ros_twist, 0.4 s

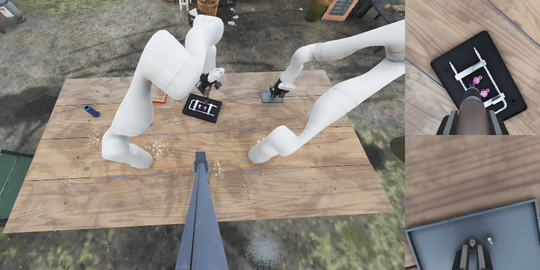R 470 -527 28, 0 0 -100, 27 96 0, 8. L 407 -48 187, 0 -1 -100, -63 78 0, 34. Camera -104 -3 800, 36 -2 -93, -5 -100 0

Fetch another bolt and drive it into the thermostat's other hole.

right_twist: {linear: {x: 0.000, y: 0.000, z: 0.000}, angular: {x: 0.00, y: 0.00, z: 0.00}}
right_gripper: {position: 0.000}
left_twist: {linear: {x: 0.000, y: 0.000, z: 0.000}, angular: {x: 0.00, y: 0.00, z: 0.00}}
left_gripper: {position: 0.000}
